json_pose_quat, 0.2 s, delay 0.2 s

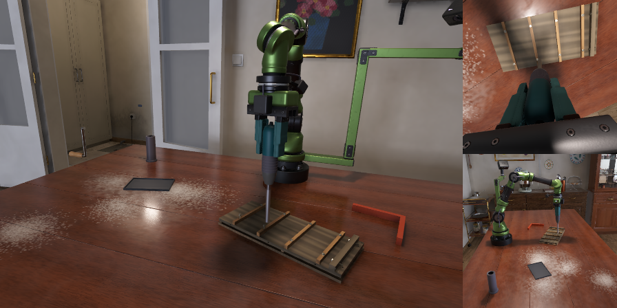R 451 16 218, 4 3 -100, 37 93 4, 34. Camera 1030 119 371, -91 -30 -27, -32 95 3
{"arm": {"position": [0.451, 0.016, 0.218], "rotation": [0.017, 0.189, 0.982, 0.017], "gripper": 0.034}}

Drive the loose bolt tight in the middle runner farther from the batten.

{"arm": {"position": [0.451, 0.015, 0.213], "rotation": [0.014, 0.188, 0.982, -0.004], "gripper": 0.024}}
